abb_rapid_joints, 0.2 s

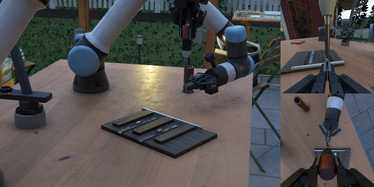R joints 46 38 47 84 90 -14, 481 215 1054, -1 0 -100, 87 -50 0, 31. L joints -13 40 93 51 53 5, 495 232 859, -64 -76 -12, -76 65 0, 2. Camera 687 -1263 1324, -23 92 -31, 97 24 0
T_ROB_R: MoveAbsJ [46.3,38.0,46.7,84.3,89.9,-14.0], vmax, fine, tool0;
T_ROB_R: g_MoveTo 31.3;
T_ROB_L: MoveAbsJ [-12.7,39.5,93.0,51.2,53.1,5.2], vmax, fine, tool0;
T_ROB_L: g_MoveTo 1.8;

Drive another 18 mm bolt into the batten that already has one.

T_ROB_R: MoveAbsJ [46.3,37.6,48.1,85.5,90.0,-14.0], vmax, fine, tool0;
T_ROB_R: g_MoveTo 10.0;
T_ROB_L: g_MoveTo 0.0;
